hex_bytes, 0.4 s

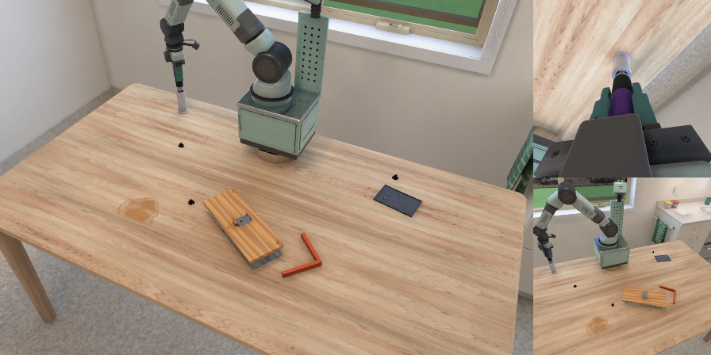R -365 982 1769, 0 100 0, -38 0 92, 30. Camera 1160, 1 66 75, 100 -1 0

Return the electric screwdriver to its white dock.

80C7FD82A800800800FFF
